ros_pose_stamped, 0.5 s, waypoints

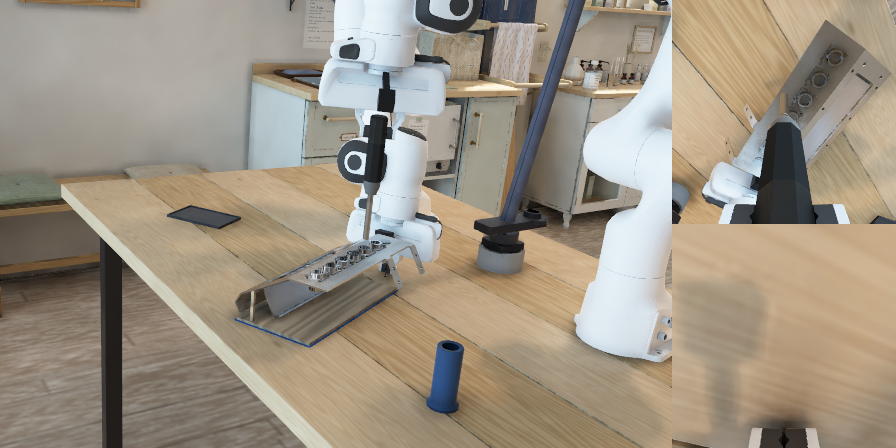R 274 -50 20, 11 6 -99, -41 91 1, 2. L 475 132 353, 0 -3 -100, 84 -54 1, 28. Camera 1229 1119 595, -54 -78 -31, -83 55 8
right_pose: {position: {x: 0.2743, y: -0.0499, z: 0.0195}, orientation: {x: -0.209, y: 0.976, z: 0.017, w: 0.060}}
right_gripper: {position: 0.0019}
left_pose: {position: {x: 0.4752, y: 0.1316, z: 0.3534}, orientation: {x: 0.879, y: 0.478, z: -0.008, w: 0.010}}
left_gripper: {position: 0.0279}

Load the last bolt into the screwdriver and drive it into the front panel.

right_pose: {position: {x: 0.2732, y: -0.0502, z: 0.0319}, orientation: {x: -0.209, y: 0.976, z: 0.017, w: 0.060}}
right_gripper: {position: 0.0043}
left_pose: {position: {x: 0.4752, y: 0.1317, z: 0.3543}, orientation: {x: 0.879, y: 0.477, z: -0.008, w: 0.010}}
left_gripper: {position: 0.0000}
